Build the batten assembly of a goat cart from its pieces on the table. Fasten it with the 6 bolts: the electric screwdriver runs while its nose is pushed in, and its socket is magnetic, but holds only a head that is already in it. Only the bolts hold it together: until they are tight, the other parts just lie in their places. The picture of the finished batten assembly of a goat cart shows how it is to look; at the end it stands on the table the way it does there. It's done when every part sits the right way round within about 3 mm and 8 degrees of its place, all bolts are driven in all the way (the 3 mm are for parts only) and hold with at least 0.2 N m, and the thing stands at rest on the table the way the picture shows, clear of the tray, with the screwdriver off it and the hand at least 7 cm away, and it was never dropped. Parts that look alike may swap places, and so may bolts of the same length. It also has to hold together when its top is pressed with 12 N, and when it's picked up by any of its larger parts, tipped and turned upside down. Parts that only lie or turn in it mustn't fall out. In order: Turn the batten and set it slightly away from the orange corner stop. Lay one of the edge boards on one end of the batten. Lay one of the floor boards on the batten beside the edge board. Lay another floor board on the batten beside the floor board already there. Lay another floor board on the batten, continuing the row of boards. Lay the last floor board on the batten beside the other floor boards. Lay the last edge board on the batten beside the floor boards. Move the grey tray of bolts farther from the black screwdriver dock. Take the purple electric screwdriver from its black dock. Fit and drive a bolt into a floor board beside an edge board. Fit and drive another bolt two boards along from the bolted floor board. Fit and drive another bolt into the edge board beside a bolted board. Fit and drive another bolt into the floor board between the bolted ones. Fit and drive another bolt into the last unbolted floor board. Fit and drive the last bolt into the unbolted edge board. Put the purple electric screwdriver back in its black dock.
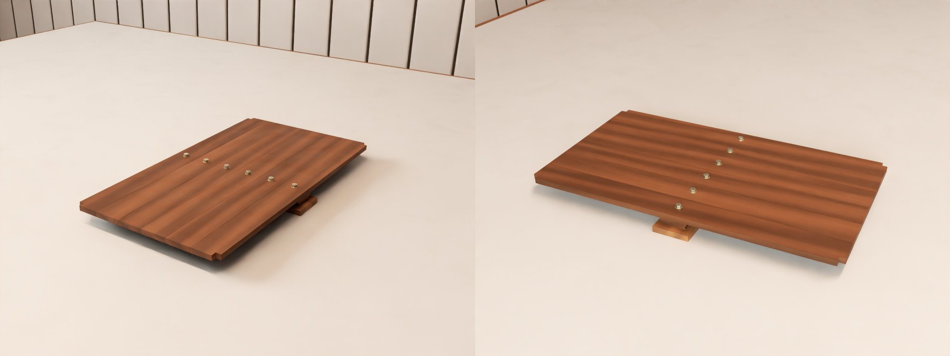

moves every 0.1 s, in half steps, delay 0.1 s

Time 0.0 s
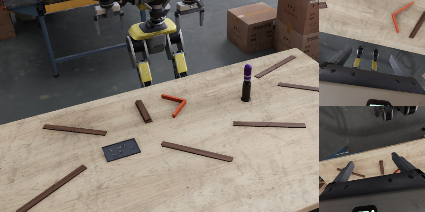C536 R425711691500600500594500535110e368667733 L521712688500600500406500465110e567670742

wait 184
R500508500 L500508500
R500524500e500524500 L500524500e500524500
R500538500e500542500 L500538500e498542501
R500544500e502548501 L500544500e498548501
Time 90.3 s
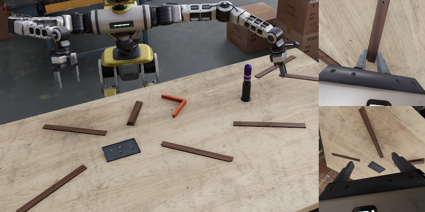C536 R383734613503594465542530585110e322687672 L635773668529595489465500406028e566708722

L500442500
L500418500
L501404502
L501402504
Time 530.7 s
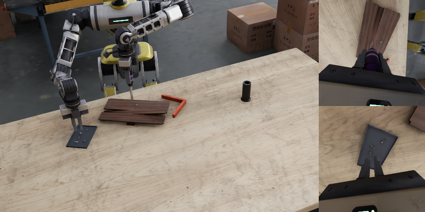C536 R389779586502600494595501532016e365745654 L449739622500600500513500599033e512674657

R497534495499506498496
R500520500
hold
R500500500
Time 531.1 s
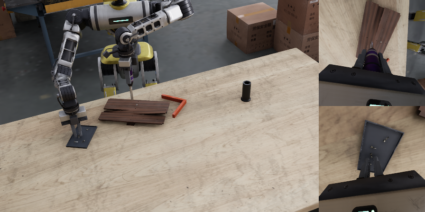C536 R389784585502600494596500530012e365746655 L449739622500600500513500599033e512674657

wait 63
R500502500
R500504500500506500500
R500508500500510500500
R500510500
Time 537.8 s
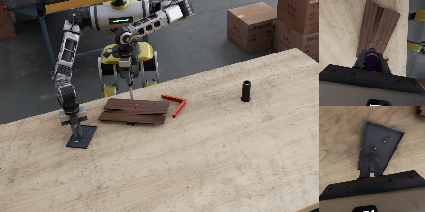C536 R389785585502600493596500527012e365747655 L449739622500600500513500599033e512674657

R500508500500502500500
R500508500
R500508500
R500508500
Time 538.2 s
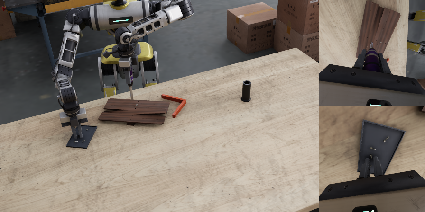C536 R389787585502600493597500525012e365747655 L449739622500600500513500599033e512674657

hold
R500502500
R500502500500500500496
hold
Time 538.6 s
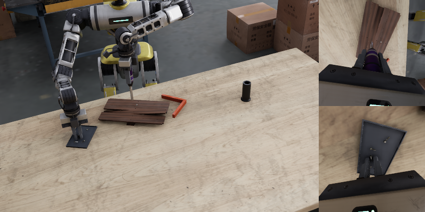C536 R389788585502600493597500525012e365747655 L449739622500600500513500599033e512674657

hold
hold
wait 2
R502502499500500500494
hold
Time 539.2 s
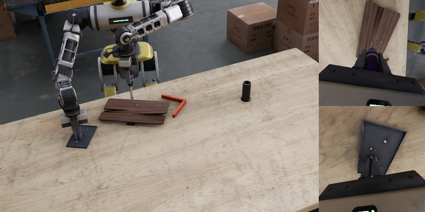C536 R389788585502600493597500525002e366747655 L449739622500600500513500599033e512674657

hold
hold
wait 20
R500496500
R501482502
